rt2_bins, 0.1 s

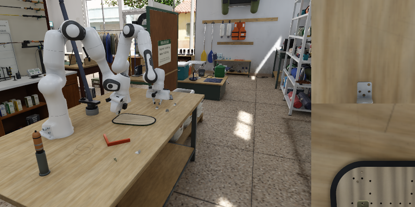R 290 -54 71, -25 -4 -97, -13 99 -1, 12. L 435 299 49, 1 -26 -97, -100 -4 1, 34. Camera 1134 -1221 605, -40 86 -32, 91 42 -2

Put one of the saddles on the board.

0 127 129 122 128 128 128 220 128 128 128 128 128 128 147
